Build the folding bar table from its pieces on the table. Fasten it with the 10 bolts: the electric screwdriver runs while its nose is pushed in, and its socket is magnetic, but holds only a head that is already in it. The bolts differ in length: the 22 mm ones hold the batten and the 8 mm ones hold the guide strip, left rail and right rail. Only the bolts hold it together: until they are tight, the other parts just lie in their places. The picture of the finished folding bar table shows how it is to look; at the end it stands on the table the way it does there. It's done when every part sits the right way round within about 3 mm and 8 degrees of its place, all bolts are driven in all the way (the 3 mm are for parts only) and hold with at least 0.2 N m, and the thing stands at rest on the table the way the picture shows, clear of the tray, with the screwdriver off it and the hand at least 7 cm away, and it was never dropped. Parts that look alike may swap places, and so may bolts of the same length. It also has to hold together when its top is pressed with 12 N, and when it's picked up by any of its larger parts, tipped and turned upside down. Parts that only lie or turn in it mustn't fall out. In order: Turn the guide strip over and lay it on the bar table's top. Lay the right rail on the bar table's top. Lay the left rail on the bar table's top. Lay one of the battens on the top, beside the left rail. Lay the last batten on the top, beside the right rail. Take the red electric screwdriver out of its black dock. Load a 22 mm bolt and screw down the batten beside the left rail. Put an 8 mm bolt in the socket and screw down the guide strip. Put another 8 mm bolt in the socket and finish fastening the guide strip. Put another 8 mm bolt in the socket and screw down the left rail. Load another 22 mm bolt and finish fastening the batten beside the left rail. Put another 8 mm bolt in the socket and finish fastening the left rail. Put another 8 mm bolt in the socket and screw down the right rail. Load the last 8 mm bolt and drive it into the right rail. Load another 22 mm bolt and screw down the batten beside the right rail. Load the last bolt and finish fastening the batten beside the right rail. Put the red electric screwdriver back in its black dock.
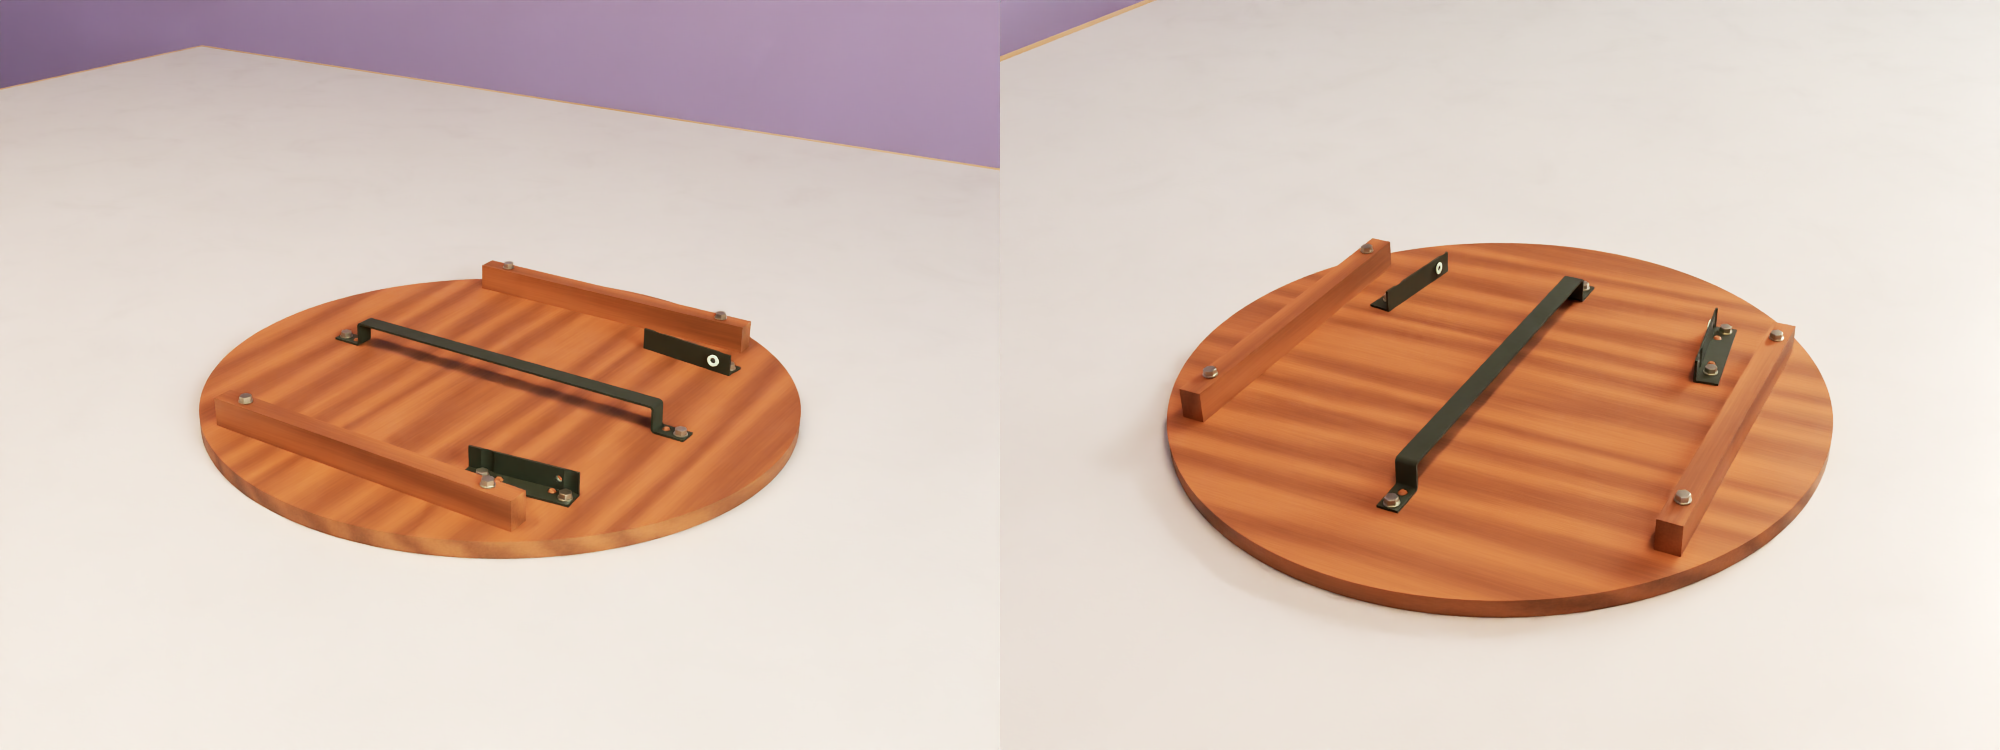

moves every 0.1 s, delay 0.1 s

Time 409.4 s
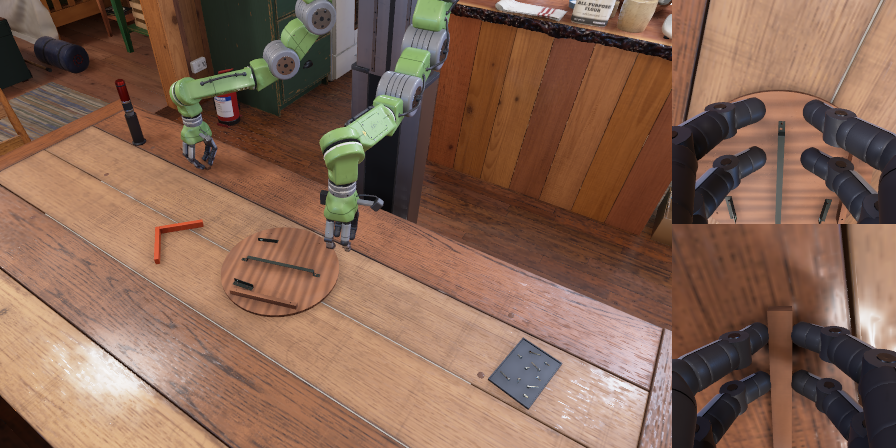C543 R389736580500600500429500430013t518484648i518513647m482512647r482483647e458660608 L503699448502600499473500404023t518519646i518480647m482480646r482520647e539642517

R501491501t500519491i500475487m500474486r500526488
R501483501
R501477501
R500474501t500517492r500524489
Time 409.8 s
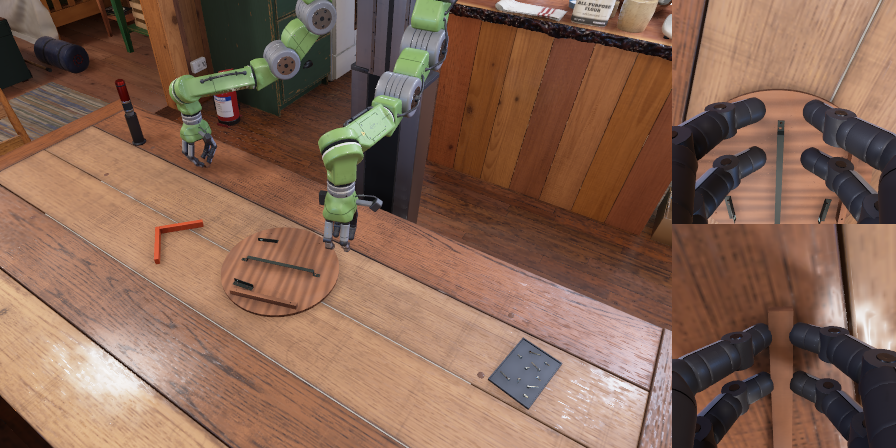C543 R389732580499600500428500430009t518486646i518511646m482511646r482486646e459659609 L502699448502600499473500404023t518519646i518480647m482480646r482520647e539642517

R501474500
R500476500
R500481500
R500487501
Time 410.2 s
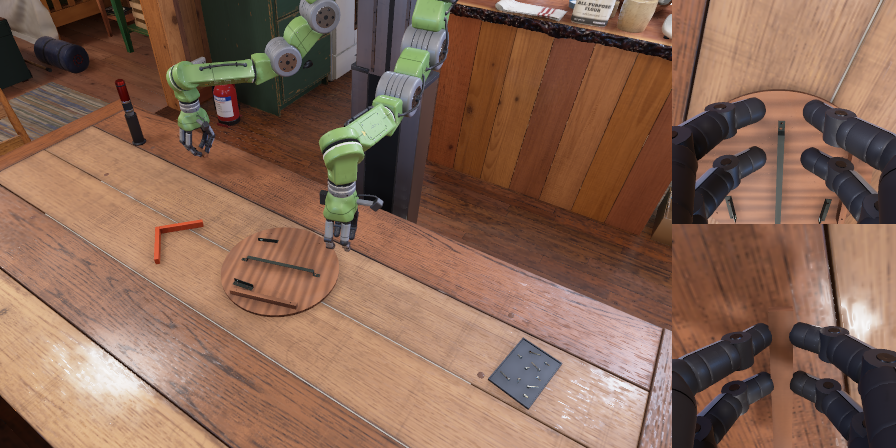C543 R389722580499600500428499430009t518486646i518511646m482511646r482486646e460657609 L502699448502600499473500404023t518519646i518480647m482480646r482520647e539642517

R501493501
hold
hold
hold
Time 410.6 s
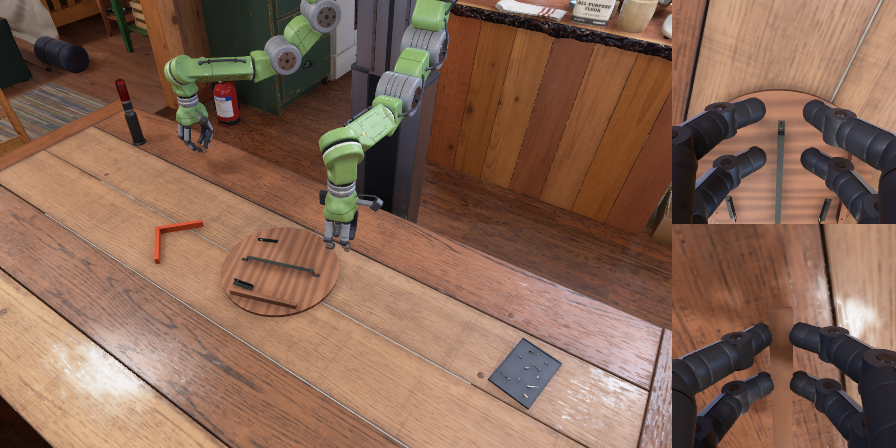C543 R389720580499600500428500430009t518486646i518511646m482511646r482486646e460656609 L502699448502600499473500404023t518519646i518480647m482480646r482520647e539642517

hold
hold
hold
hold
hold
Rr500524488
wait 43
R502499500m500474486 L501499501500498500500t500506500i500495500m500495500r500505500
R504499498500498500500 L500499503501496501500
R507498495499496500500 L498500505503491502500
R511498492498494500500 L497500506504485502500
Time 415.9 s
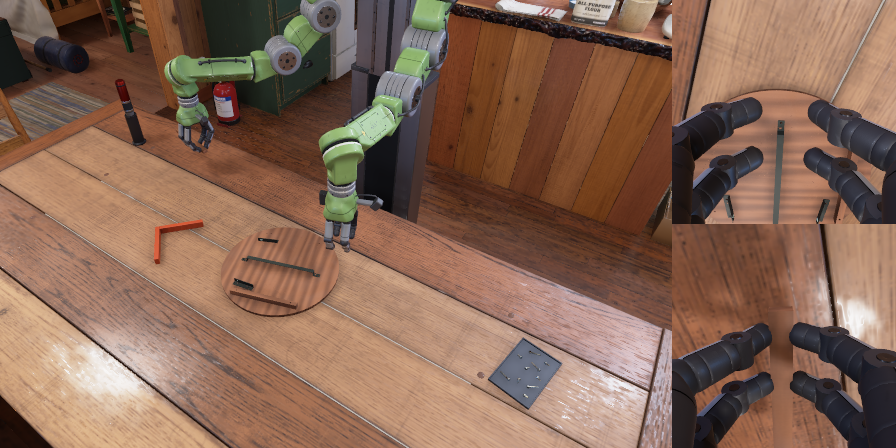C543 R389720580499600500429500430009t518486646i518511646m482511646r482486646e460656609 L502699449501600500476500403031t518524646i518477647m482477646r482523647e539642517

R515497489497491500500 L495499507505479503500
R519496487497489500500 L494499510507473504500
R522496485497487500500 L493500512509469504500
R523496484496486499500 L492500512510467503500
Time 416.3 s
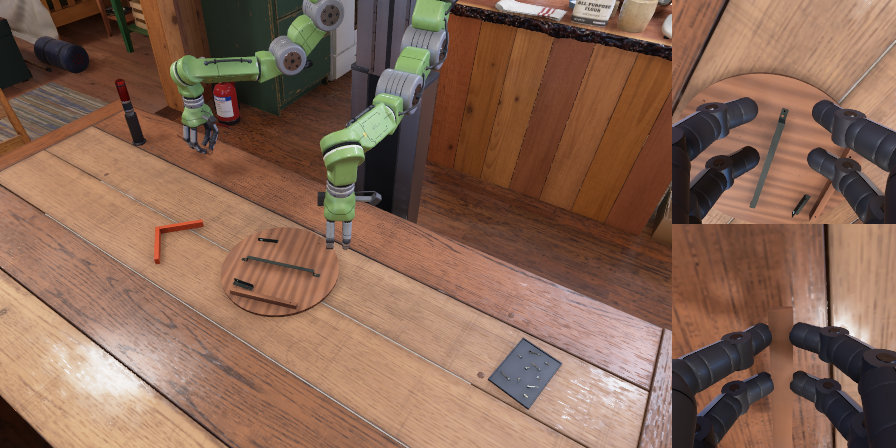C543 R395719575499600497438497422009t518486646i518511646m482511646r482486646e464657610 L500699452496600507504507400034t518525646i518475647m482475646r482525647e539640516

R523495484496486499500 L492500513511467503500
R523496484496486499500 L492500513512467502500
R523496484496486499500 L492500513513467501500
R523495483496486499500e509504502 L492500512513467500500
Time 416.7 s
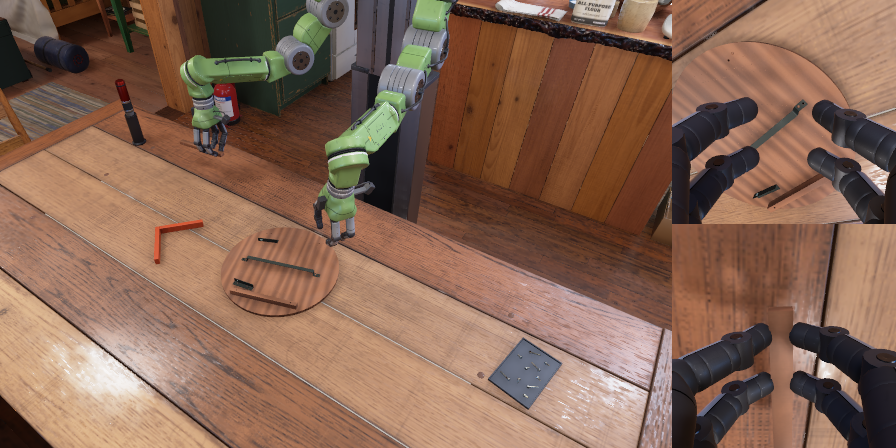C543 R405717568501600491457493410009t518486646i518511646m482511646r482486646e470657611 L496699457486597520553525419034t518525646i518475647m482475646r482525647e540636515

R523495483496486500500 L493500512514468499500
R523496483496486499500 L493500513515468498500
R522495484496486499500 L492499512515468498500
R522495483496486499500 L492501513516469497500e502498498
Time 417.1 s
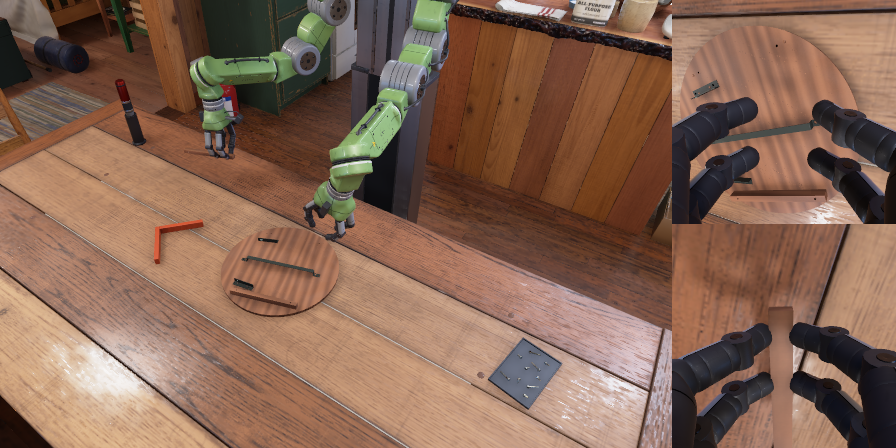C543 R415715560504599487476488404009t518486646i518511646m482510646r482486646e474658612 L492700462476592530583536458034t518525646i518475647m482475646r482525647e540633514

R522496483496486499500 L492501512517469496500
R522496483496486499500 L492500512517470496500e501503498
R522496483496486499500 L492500512518470495500
R523496484496486499500 L493501513519471494500e502506500
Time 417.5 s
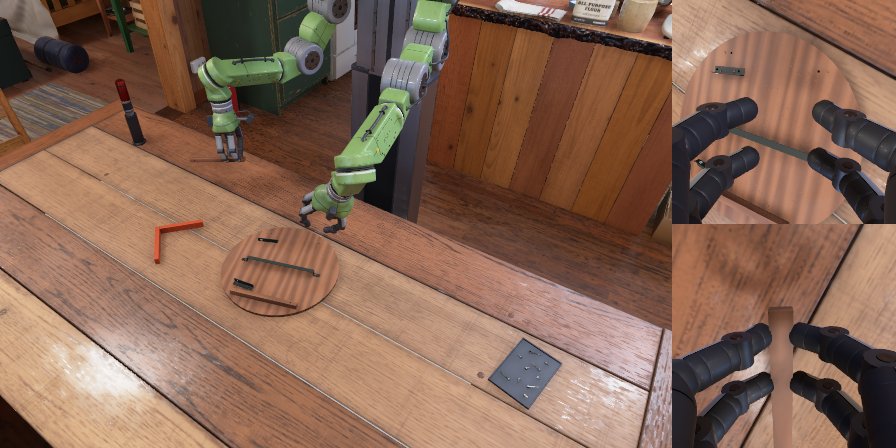C543 R422714554507598483493484402009t518486646i518511646m482510646r482486646e476659613 L489700467467586538593536500034t518525646i518475647m482475646r482525647e541633514

R523495484496486500500e503498500 L493499512519471494500e502506500
R523496484496486500500 L493501513520472493500e503509501
R523495483496486499500 L492499512520472493500
R523497484496486499500 L492502513521473492500e502506500
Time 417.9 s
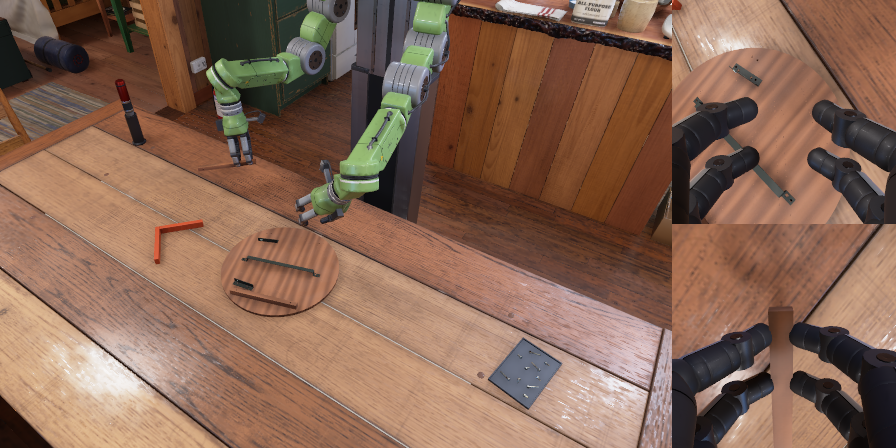C543 R433712546512597480516478404009t518486646i518511646m482510646r482486646e477659613 L485700472456577546584517551034t518525646i518475647m482475646r482525647e542635515

R522495483496487499500e500498497 L492500512522474492500
R522496483496486499500 L492501512523474492500e502508501
R522495483496486499500e498497495 L492499511523474491500
R522496484496486499500 L494503513524476490500e503512504
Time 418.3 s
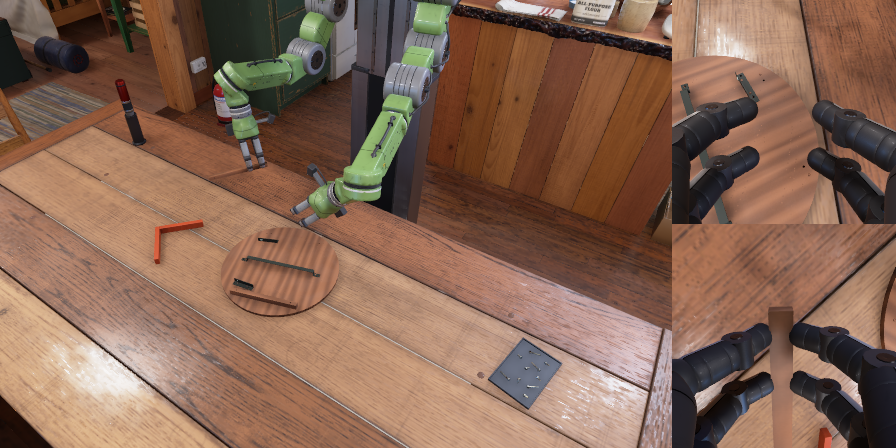C543 R441710539516596478532474409009t518486646i518511646m482510646r482486646e477659612 L482700477448569550563492577034t518525646i518475647m482475646r482525647e543636515

R522494483496486499500e498497495 L493499512524477490500
R523497485496486499500 L493503514525477490500e502510504
R522495483496486499500 L492499512524477490500e502507505
R522497484496486499500 L493503514526478490500e503512507
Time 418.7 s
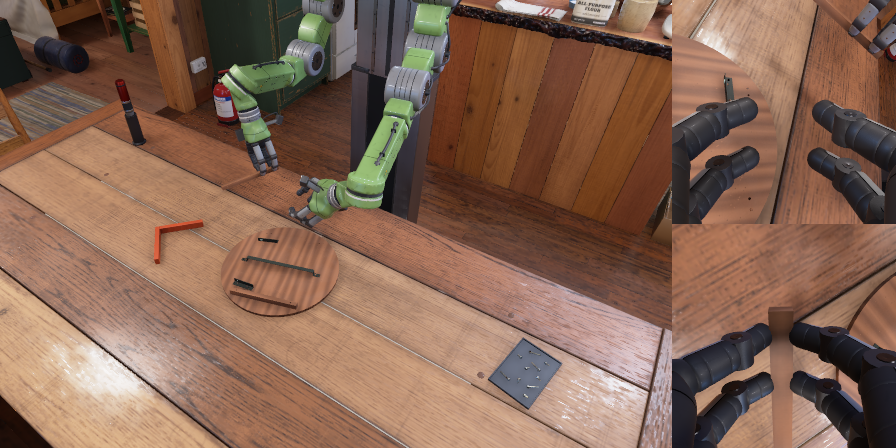C543 R451709531522595477551468420009t518486646i518511646m482510646r482486646e476660609 L478700482438558553526451583034t518525646i518475647m482475646r482525647e544640518

R522494483496486500500e498496491 L492499512526479490500e502508505
R523496484496486500500 L493501513527480489500
R522495483496487499500t500516493 L493500512527481489500e502507506
R522497484496487499500 L493501512527482490500
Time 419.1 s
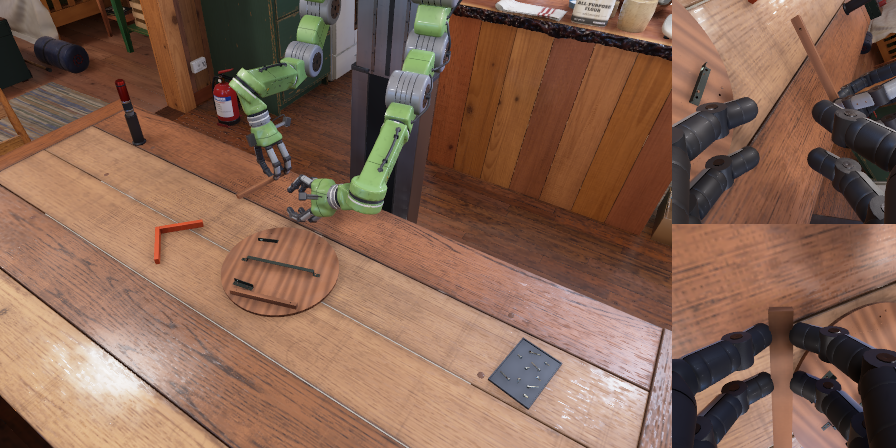C543 R459707524526594477564465432009t518486646i518511646m482510646r482486646e476659607 L475700487431549554498424565034t518525646i518475647m482475646r482525647e545642519

R519496485496488499500 L493501511524484491500
R516496488497490499500 L494500510520486492500e502505507
R513498492498492500500e499497492 L496500508515490494500e502509507
R509498495498495500500 L497499506511493496500
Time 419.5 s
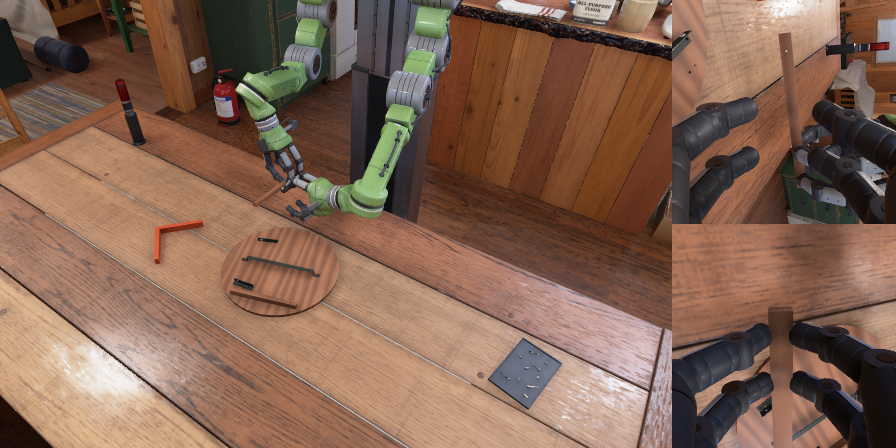C543 R467706518532592478574461445009t518486646i518511646m482510646r482486646e475659602 L472701491425540553475409533034t518525646i518475647m482475646r482525647e545644522

R505498497498497500500 L499499503506496498500
hold
hold
L500499501
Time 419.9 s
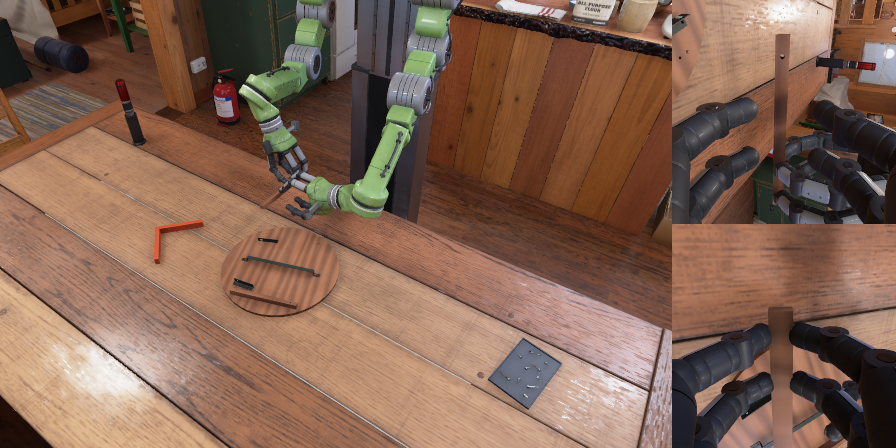C543 R470706516532592477577460450009t518486646i518511646m482510646r482486646e475659601 L471700492423537552469407521034t518525646i518475647m482475646r482525647e546646524

hold
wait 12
L499500502
L497502504
L493504507e498509503
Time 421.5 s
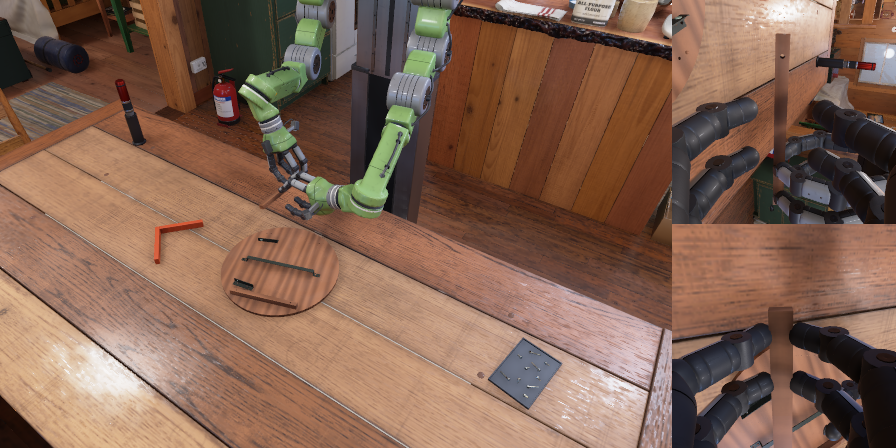C543 R470706516533592477577460450009t518486646i518511646m482510646r482486646e475659601 L470701492423537552469407521034t518525646i518475647m482475646r482525647e546646524

L490506509500500501500
L488507511
L487507512
L489507511
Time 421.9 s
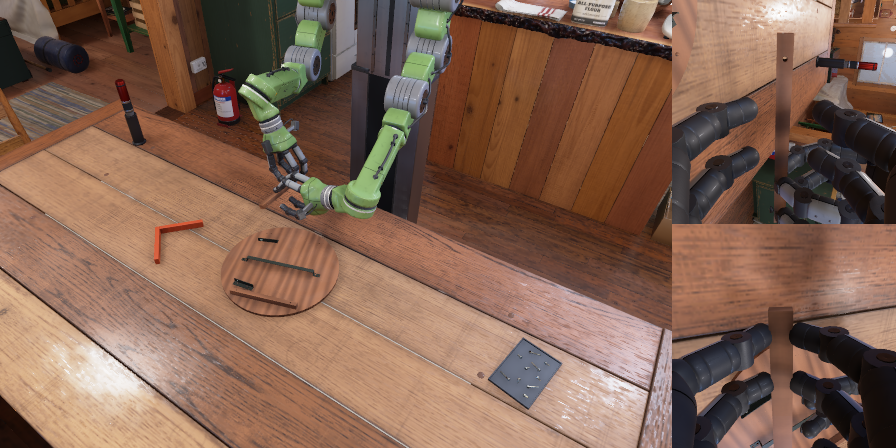C543 R470706516533592477577460450009t518486646i518511646m482510646r482486646e475660601 L465704496423537552470407521034t518525646i518475647m482475646r482525647e544649526

L492505508
L495502505
L496501503
hold
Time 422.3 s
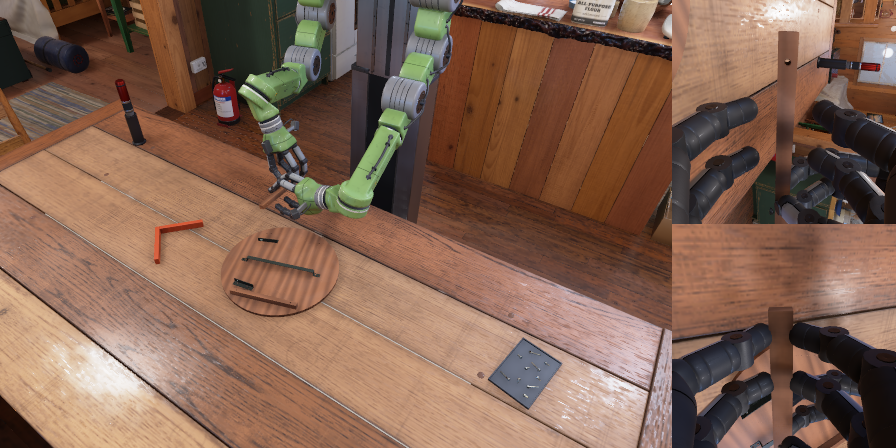C543 R470706516533592477577460450009t518486646i518511646m482510646r482486646e475660601 L463705498423537552470407521034t518525646i518475647m482475646r482525647e543650527

hold
hold
Rm500474485
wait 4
Lt500499500i500503500m500502500r500498500
Lt500496500i500506500m500505500r500495500
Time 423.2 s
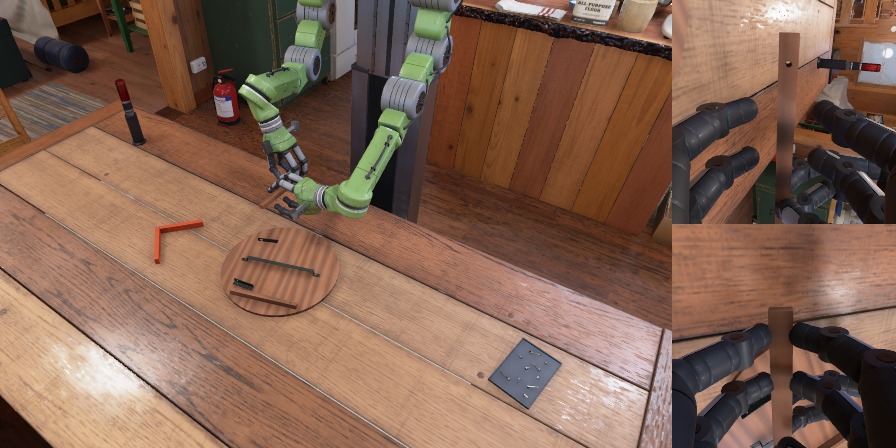C543 R470706516533592477577460450009t518486646i518511646m482510646r482485646e475660601 L462706498423537552470407521034t518525646i518475647m482475646r482525647e543650527

hold
Lt500496500i500506500m500505500r500495500
Lt500496500i500506500m500505500r500495500
Lt500496501i500506500m500505500r500495500
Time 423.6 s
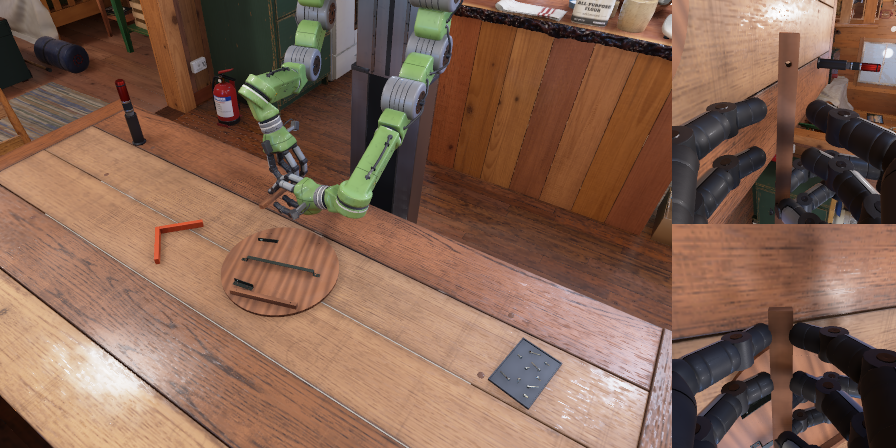C543 R470706516533592477577460450009t518486646i518511646m482510646r482485646e475660601 L462706498423537552470407521021t518520646i518483647m482482646r482519647e543650527

Lt500496501i500506500m500505500r500495500
Lt500496500i500506500m500505500r500495500
Lt500494500i500506500m500505500r500495500
Lt500494500i500506500m500505500r500495500
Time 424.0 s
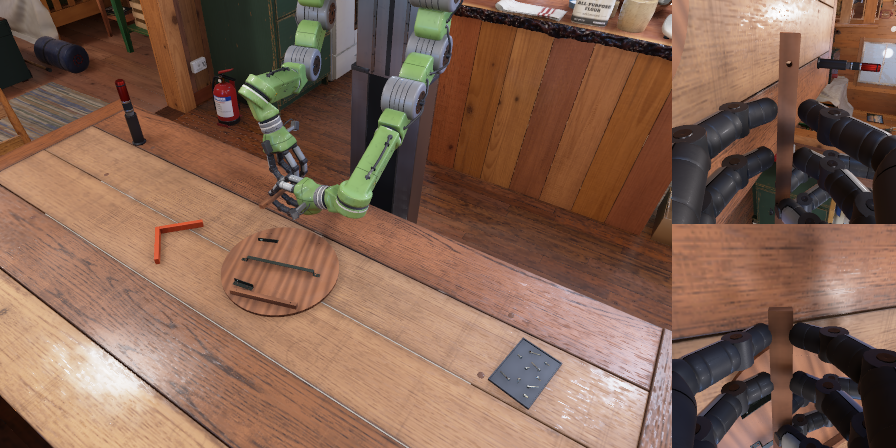C543 R470706516533592477577460450009t518486646i518511646m482510646r482485646e475660601 L462706498423537552470407521011t518515647i518489647m482487647r482514647e543650527

Lt500495500i500501499m500505500r500499500
Lt500497498i500507497m500504498r500495498
Rm500475486 Lt500490495i500517492m500514493r500485493
Lt500484492i500526487m500522488r500476488
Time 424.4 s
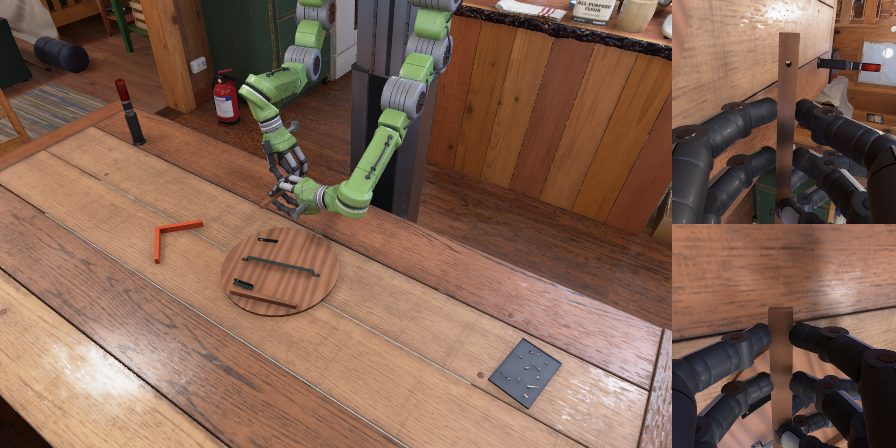C543 R470706516533592477577460450009t518486646i518511646m482510646r482485646e475660601 L462706498423537552470407521007t518513647i518489647m482489647r482512647e543650527

Ri500477488 Lt500481491i500528485m500525487r500473486
hold
hold
Li500527485
hold
Lr500475487
L500499501500501501500
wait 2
Rt500510496i500485494m500484493r500515494
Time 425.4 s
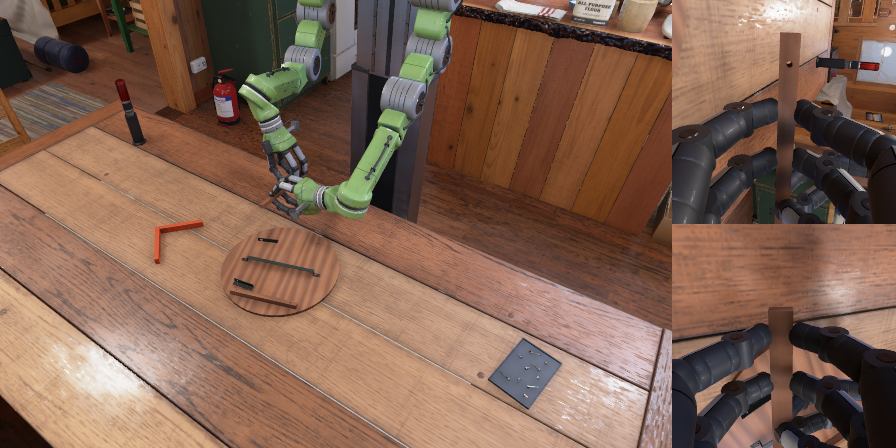C543 R470706516532592477577460450009t518486646i518511646m482510646r482485646e475660601 L462706498423536552471407521005t518512646i518491647m482490646r482511646e543650527

Rt500502499i500497499m500497499r500503499
Rt500499500i500501500m500501500r500499500
Rt500499500i500501500m500501500r500499500
Rt500498500i500501500m500501500r500499500
Rt500498500i500502500m500502500r500498500
Rt500493500i500509500m500510500r500492500
Rt500489500i500514500m500515500r500488500
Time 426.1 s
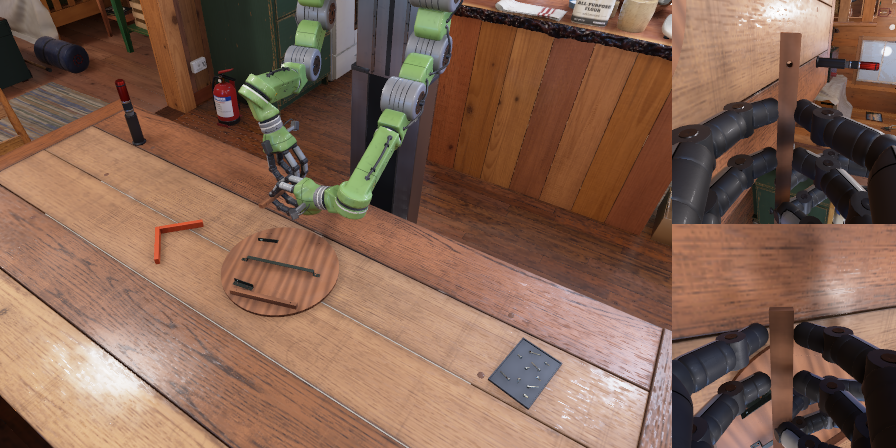C543 R470706516533592477577460450016t518482647i518515646m482514647r482482646e475660601 L462706498423536552471407521005t518512646i518491647m482490646r482511646e543650527

Rr500491500
hold
hold
hold
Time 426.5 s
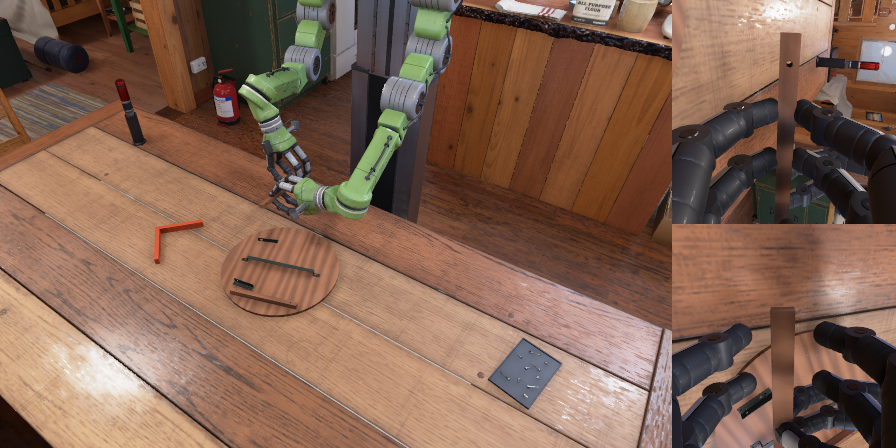C543 R470706516533592477577460450040t518472647i518528646m482528647r482472646e475660601 L462706498423536552471407521005t518512646i518491647m482490646r482511646e543650526

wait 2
R500498502
R499495502
R497490503
R495484505
R493479506
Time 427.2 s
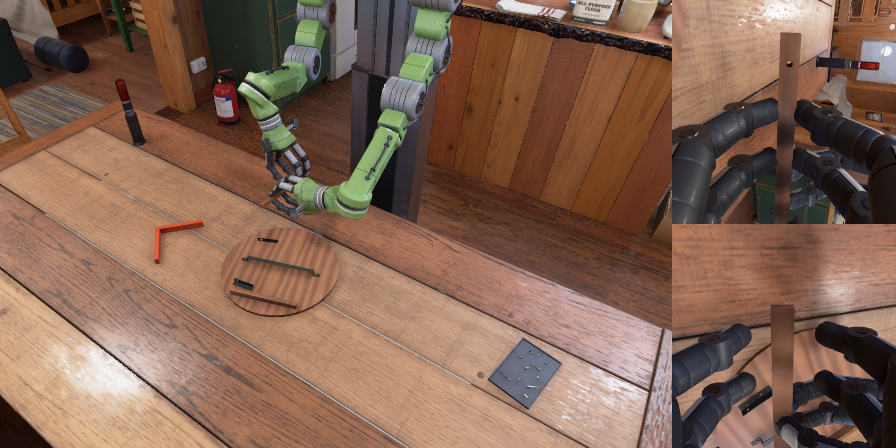C543 R469704516532592477577460450040t518472647i518528646m482528647r482472646e475659601 L462706498423536552471407521005t518512646i518491647m482490646r482511646e543650526

R493478506
R494480505
R495485504
R497490502
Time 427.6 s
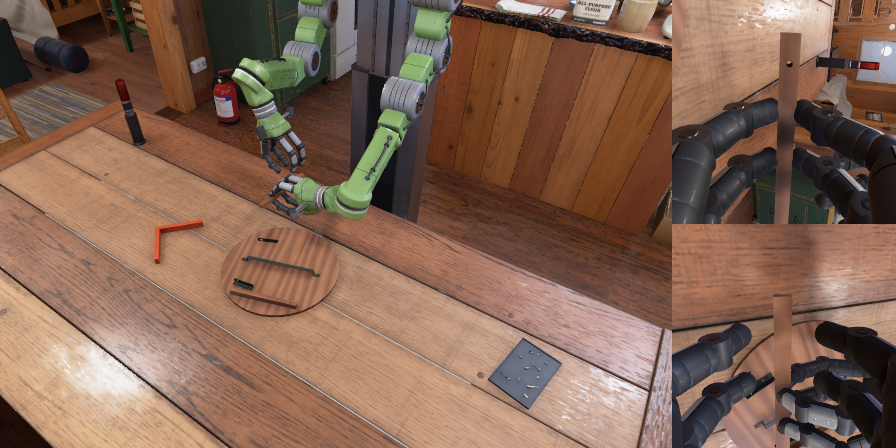C543 R466696519532592477577460450040t518472647i518528646m482528647r482472646e474656601 L462706498423536552471407521005t518512646i518491647m482490646r482511646e543650526

hold
hold
hold
hold
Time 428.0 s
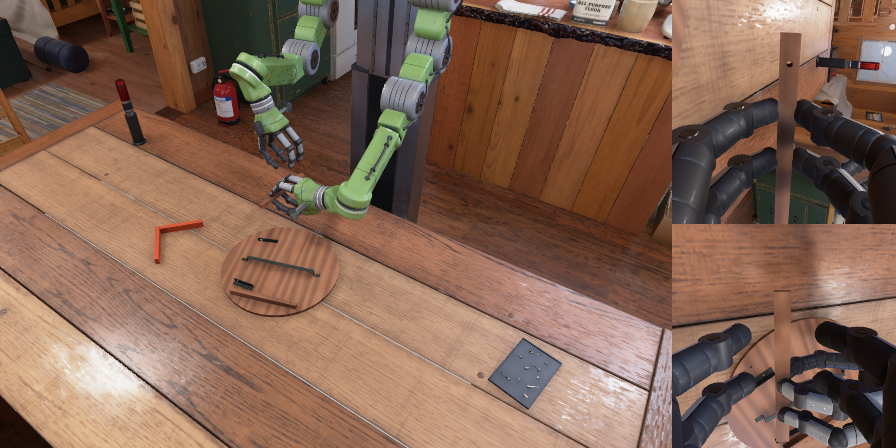C543 R465693519533592477577460450040t518472647i518528646m482528647r482472646e474655601 L462706498423536552471407521005t518512646i518491647m482490646r482511646e543650526

R500499502
hold
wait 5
L501499501498501500500
L501497500495503501500
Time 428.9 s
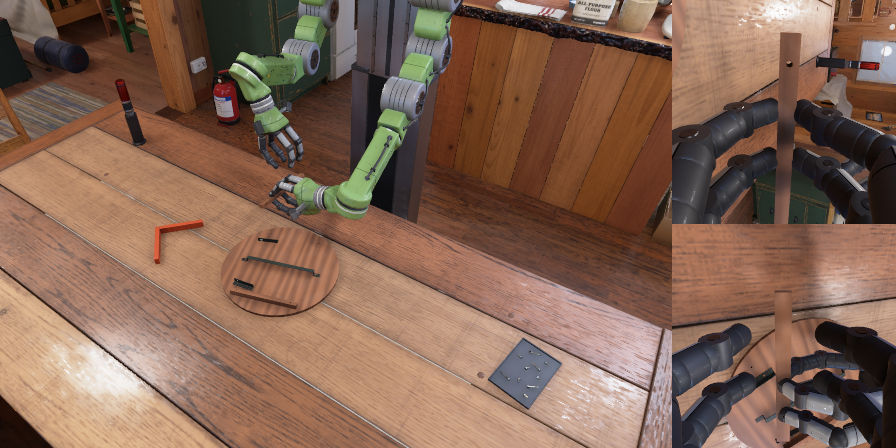C543 R465693519533592477577460450040t518472647i518528646m482528647r482472646e474655601 L462706498423536552471407521005t518512646i518491647m482490646r482511646e543650526

L502495499491506504500
L502493498486509506500
L503491497481513508500
L504489497477517509500
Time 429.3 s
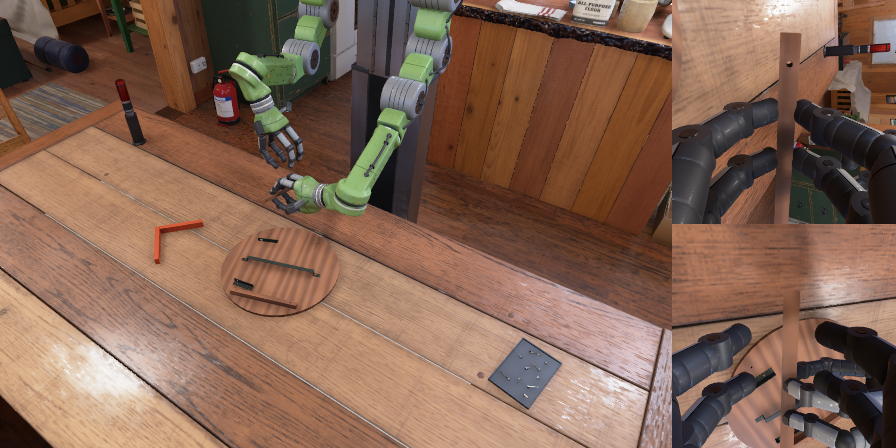C543 R465693519533592477577460450040t518472647i518528646m482528647r482472646e474655601 L463703497427541554482411543005t518512646i518491647m482490646r482511646e543649526

L504489496475519510500
L504489496474520511500
L504490496474521511500
L504492496475521511500
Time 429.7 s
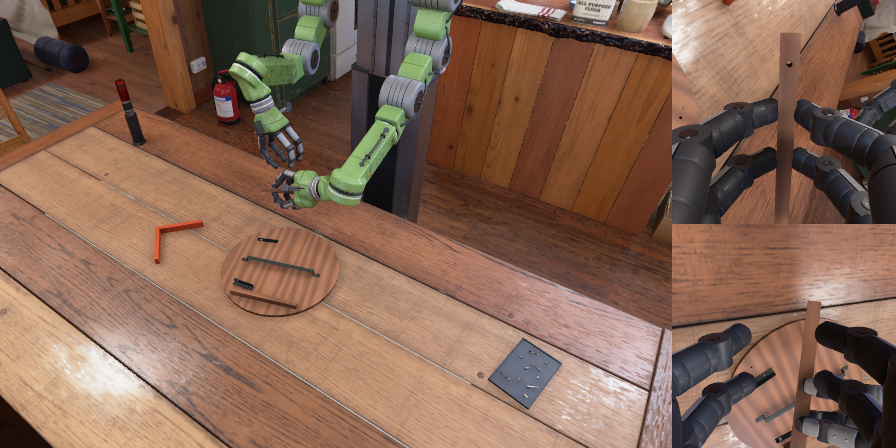C543 R465693519533592477577460450040t518472647i518528646m482528647r482472646e474655601 L465700496434550557507429570005t518512646i518491647m482490646r482511646e542649525

L504493496475522511500
L504494496476523511500
L504494496477524511500
L504495496477524511500
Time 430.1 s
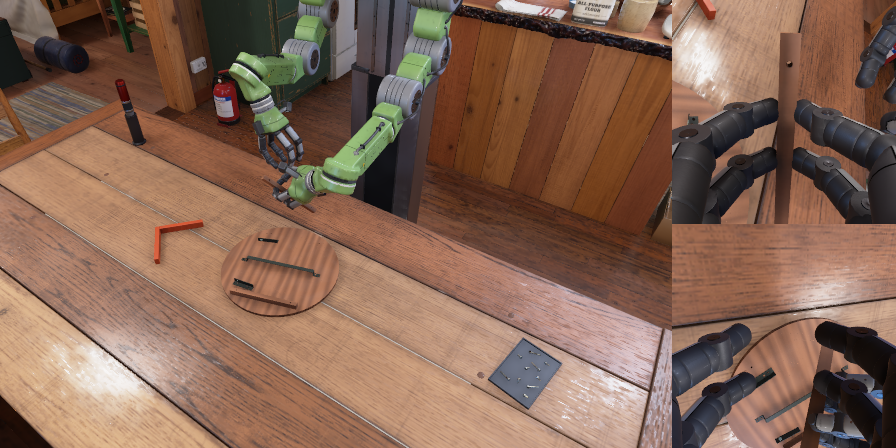C543 R465693519533592477577460450040t518472647i518528646m482528647r482472646e474655601 L467698493445561556545465582005t518512646i518491647m482490646r482511646e540648524

L504495496478524510500
L504496496478525510500
L504497496479526510500
L504498496479527510500
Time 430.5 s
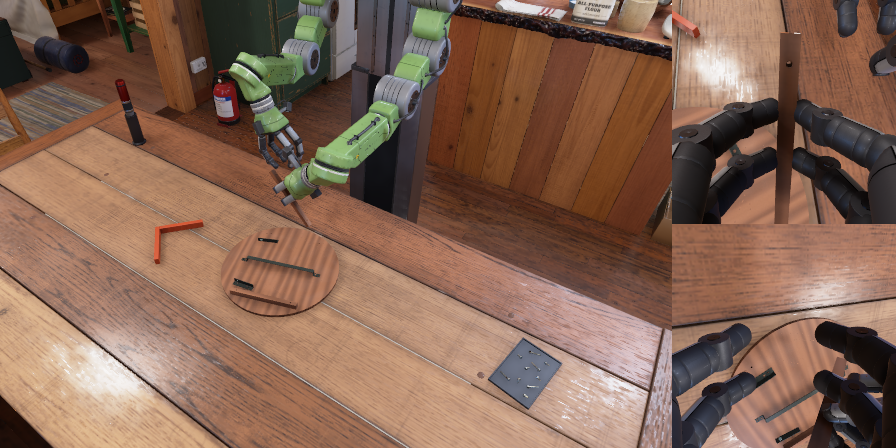C543 R465693519533592477577460450040t518472647i518528646m482528647r482472646e474655601 L468697491453570554572495569005t518512646i518491647m482490646r482511646e539648524

L505499496480527509500
L505499496480527509500t500482491
L504499496481528508500
L504500496482529508500
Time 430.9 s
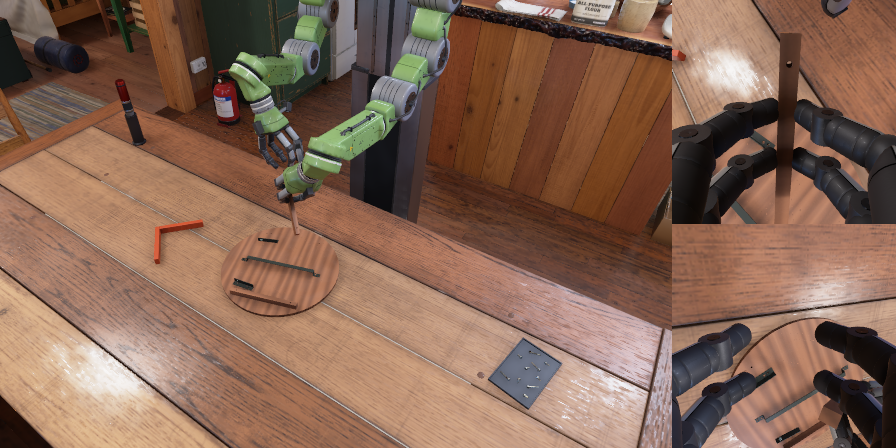C543 R465693519533592477577460450040t518472647i518528646m482528647r482472646e474655601 L471697489464580547593524529005t518512646i518491647m482490646r482511646e536649524

L504501496482530507500
L505503496483530507500e495508501
L504502496484530506500
L505503496484530506500
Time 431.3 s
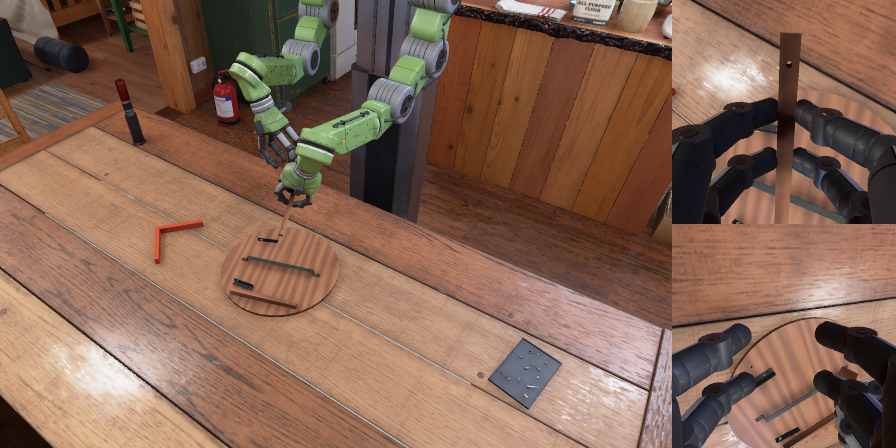C543 R465693519532592477577460450040t518472647i518528646m482528647r482472646e474655601 L472698486473587541593535487005t518512646i518491647m482490646r482511646e535650524

L504503496484531505500
L505506497485531504500
L504505496486532504500
L504506496486532503500
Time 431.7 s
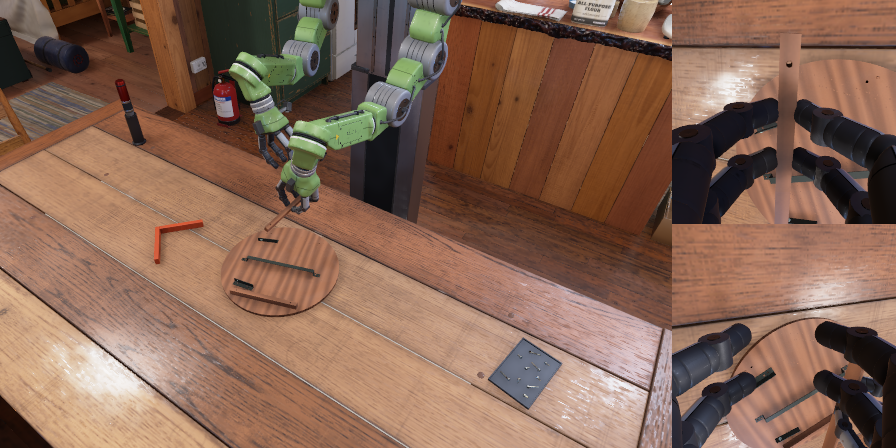C543 R465693519533592477577460450040t518472647i518528646m482528647r482472646e474655601 L474700484482594531574533442005t518512646i518491647m482490646r482511646e533653526

L504507496487532502500
L505508497487533502500
L505510497488533501500
L505511497489533500500
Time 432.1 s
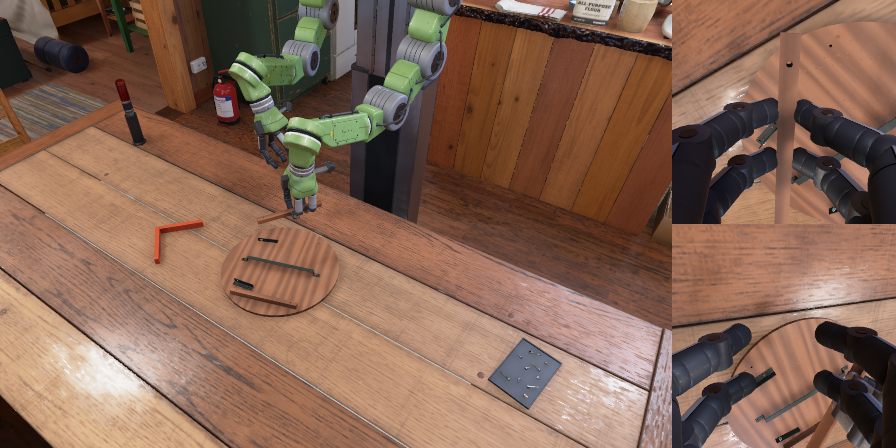C543 R465693519533592477577460450040t518472647i518528646m482528647r482472646e474655601 L475704482491598519537521410005t518512646i518491647m482490646r482511646e532657527

L505512496489532499500
L504513496489531498500
L504513497491528498500
L504510498493523498500
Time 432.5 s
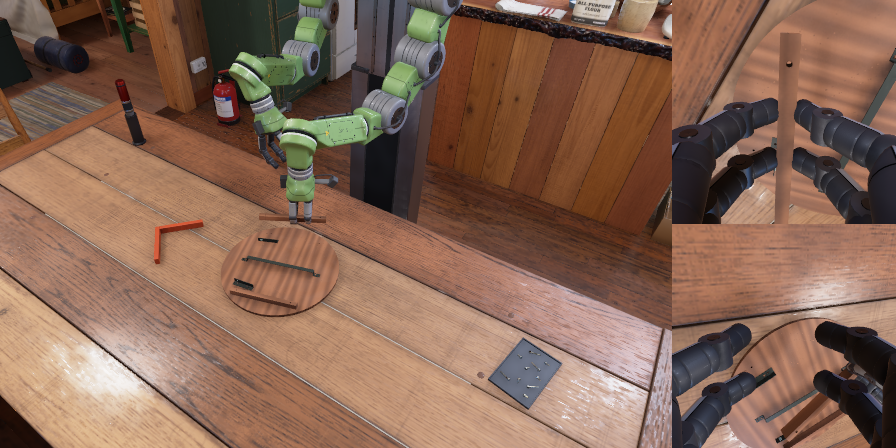C543 R465693519533592477577460450040t518472647i518528646m482528647r482472646e474655601 L477710480498600507493506400005t518512646i518491647m482490646r482511646e532661530

L503507499495517499500
L502504499496511499500
L502501500498505500500
L501500501499502500500
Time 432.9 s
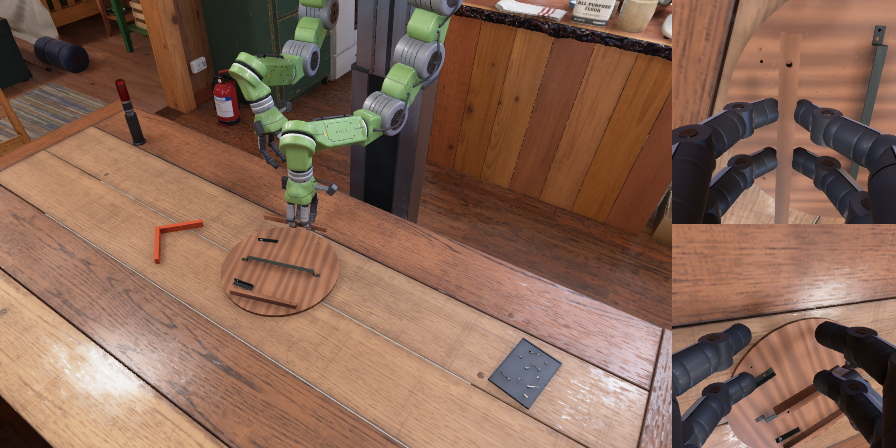C543 R465693519533592477577460450040t518472647i518528646m482528647r482472646e474655601 L478712479501600500471500404005t518512646i518491647m482490646r482511646e533664532

hold
hold
hold
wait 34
L500501501
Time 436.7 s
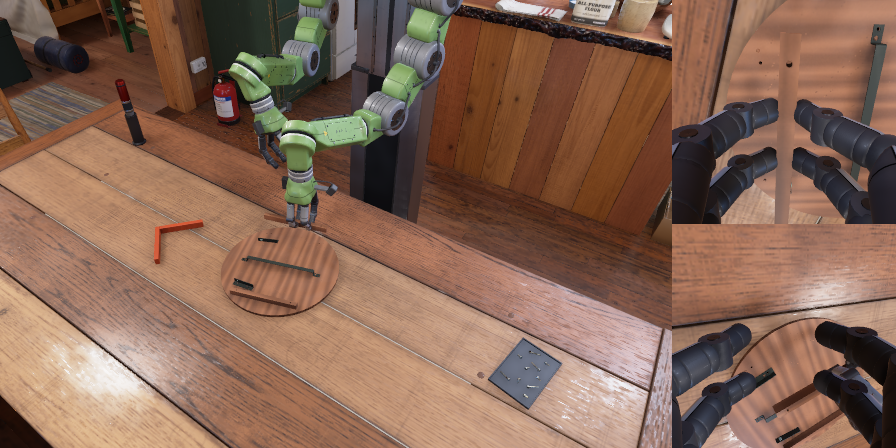C543 R465693519533592477577460450040t518472647i518528646m482528647r482472646e474655601 L478712479501600500471500404005t518512646i518491647m482490646r482511646e533664533

L500504501
L498509503500499500500
L496516504
L495522505500498500500
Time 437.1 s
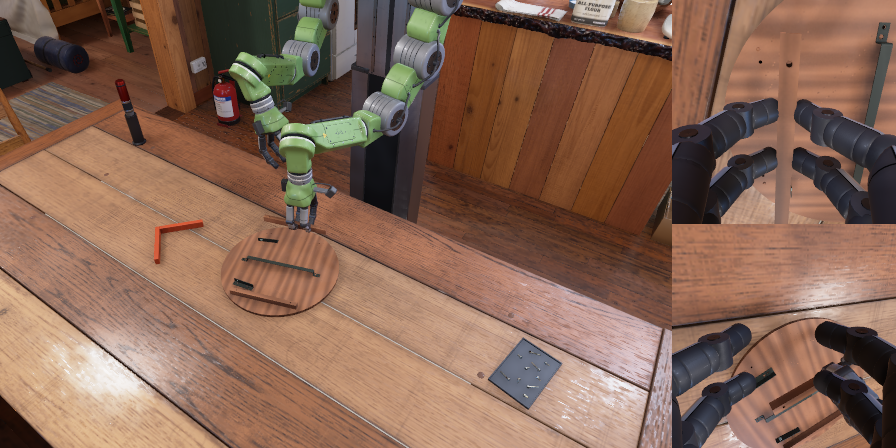C543 R465693519533592477577460450040t518472647i518528646m482528647r482472646e474655601 L477715479501600500472500404005t518512646i518491647m482490646r482511646e533664533

L495526506501498500500
L495524506
L497517505500499500500
L498510504
